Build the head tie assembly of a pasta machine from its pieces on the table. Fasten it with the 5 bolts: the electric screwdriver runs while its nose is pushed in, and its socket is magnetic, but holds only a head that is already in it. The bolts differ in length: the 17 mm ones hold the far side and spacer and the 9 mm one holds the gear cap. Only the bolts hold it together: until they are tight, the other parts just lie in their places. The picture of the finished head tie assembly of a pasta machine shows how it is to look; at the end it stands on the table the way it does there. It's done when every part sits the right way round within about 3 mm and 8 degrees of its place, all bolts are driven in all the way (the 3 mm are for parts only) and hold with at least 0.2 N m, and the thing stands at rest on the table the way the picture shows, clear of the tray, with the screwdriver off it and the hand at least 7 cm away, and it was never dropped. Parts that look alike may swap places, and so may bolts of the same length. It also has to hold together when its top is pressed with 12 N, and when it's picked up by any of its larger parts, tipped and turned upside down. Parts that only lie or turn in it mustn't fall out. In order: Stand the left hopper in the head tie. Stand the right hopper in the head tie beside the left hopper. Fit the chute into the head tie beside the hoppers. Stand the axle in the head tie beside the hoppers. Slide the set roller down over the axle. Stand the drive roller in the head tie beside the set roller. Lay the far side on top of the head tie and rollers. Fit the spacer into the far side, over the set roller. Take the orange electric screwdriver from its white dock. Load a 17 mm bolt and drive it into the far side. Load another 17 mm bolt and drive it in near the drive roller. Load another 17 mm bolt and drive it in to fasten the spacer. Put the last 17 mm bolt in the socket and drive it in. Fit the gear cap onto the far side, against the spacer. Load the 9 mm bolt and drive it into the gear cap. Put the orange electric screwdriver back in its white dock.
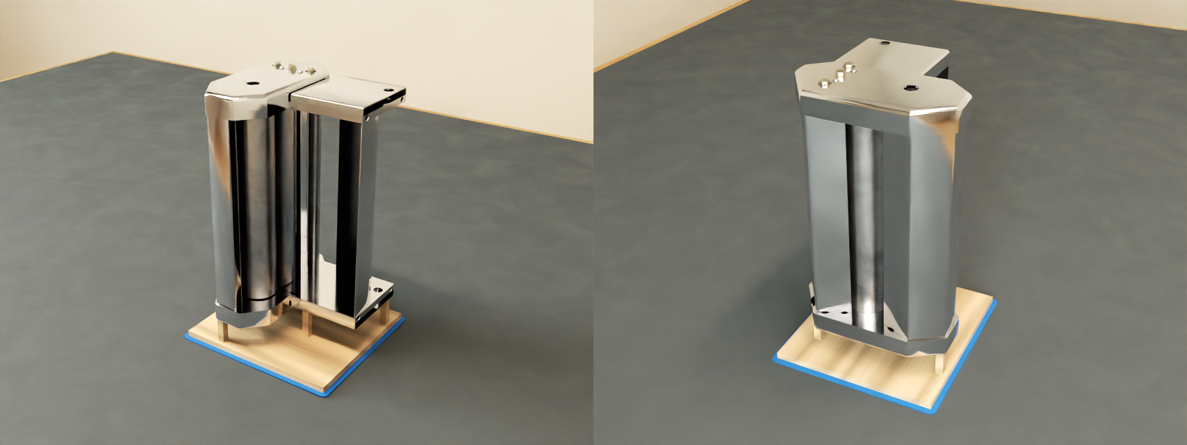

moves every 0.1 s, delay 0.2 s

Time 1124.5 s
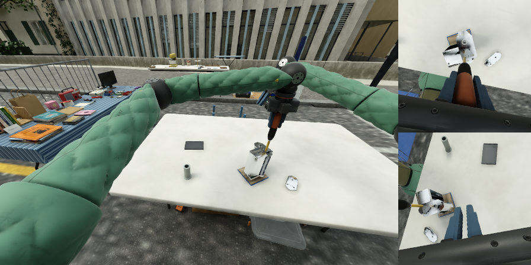C534 R585573426456589487472500596010e652548316 L586580378502600499599498486030e458538370

hold
hold
hold
L498503499
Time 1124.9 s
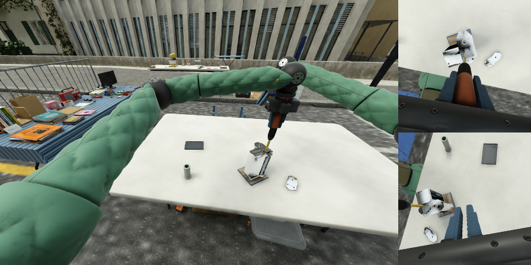C534 R585573426456589487472500596010e652548316 L586580378502600499599498486030e459538370

hold
hold
hold
hold
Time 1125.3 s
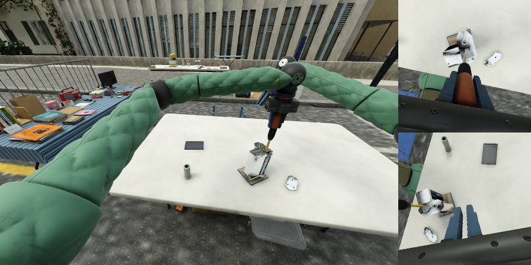C534 R585573426456589487472500596010e652548316 L586580378502600499599498486030e458538370

hold
hold
hold
L499503499
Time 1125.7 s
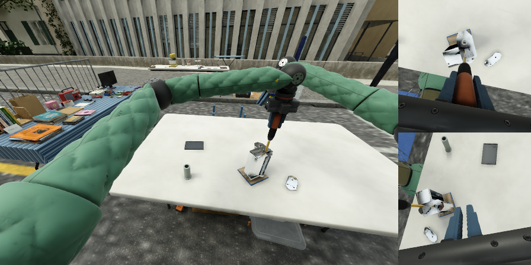C534 R585573426456589487472500596010e652548316 L586580378502600499599498486030e458538370

hold
hold
hold
hold
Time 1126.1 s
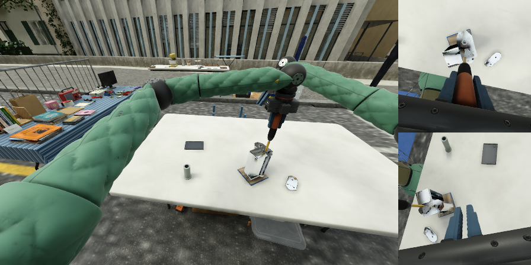C534 R585573426456589487472500596010e652548316 L586580378502600499599498486030e459538370

hold
hold
hold
hold
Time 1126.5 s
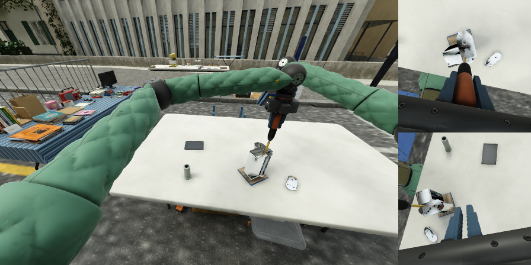C534 R585573426456589487472500596010e652548316 L586580378502600499599498486030e459538370

L498502499500500500500e504496499
hold
hold
hold
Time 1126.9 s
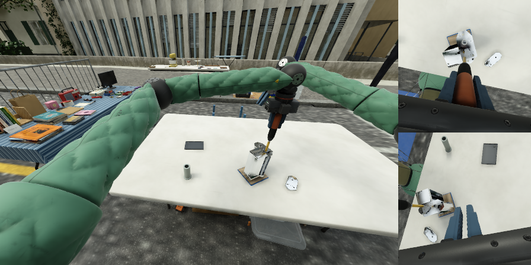C534 R585573426456589487472500596010e652548316 L586580378502600499599498486030e458536370

L499503499
hold
hold
hold
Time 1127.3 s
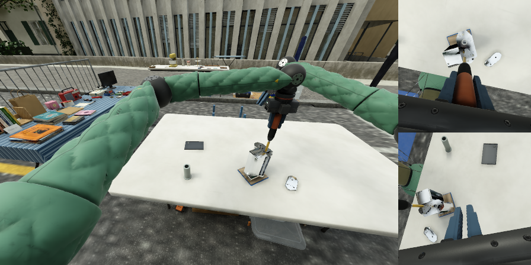C534 R585573426456589487472500596010e652548316 L586581378502600499599498486030e458536370

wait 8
L498502499
L498500499
L498497499
L498496499
L498496500
